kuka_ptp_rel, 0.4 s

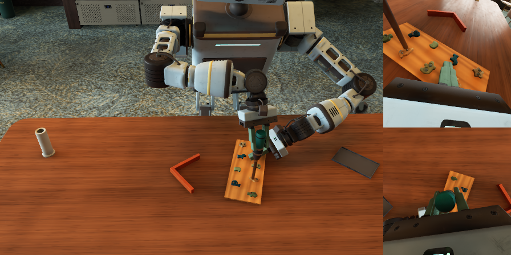R joints 121 11 -90 91 -110 80 -113, 563 34 184, 40 11 -91, 26 -97 0, 33. L joints 78 48 -81 110 -86 25 -43, 446 47 22, 16 -85 -50, -98 -17 -1, 0. Torso joints 385. Base. Camera 1349 -199 893, -78 1 -63, 2 100 0

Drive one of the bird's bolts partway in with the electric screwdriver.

R: PTP_REL {A1 -0.10, A2 -0.11, A3 -0.10, A4 0.02, A5 -0.13, A6 -0.06, A7 0.17}
R: GRIP(0.0)
